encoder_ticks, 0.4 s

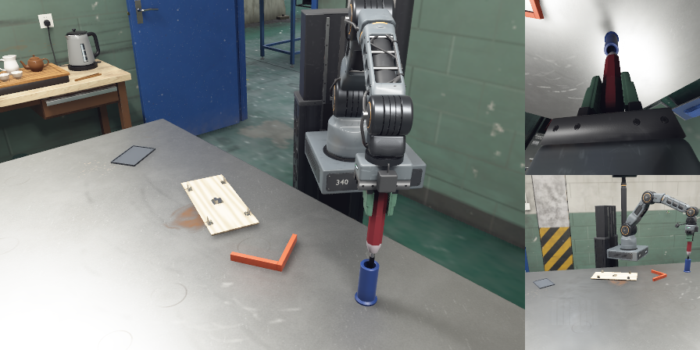R joints 10 31 84 0 65 -4, 565 -84 998, 0 0 -100, 10 99 0, 28. Torso joints 480. Base. Camera 1313 -375 1477, -88 8 -47, 9 100 -2
2156,2398,3004,2051,2789,2007,28,480,0,0,2048

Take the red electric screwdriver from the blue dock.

2158,2366,2925,2050,2901,2005,0,480,0,0,2048
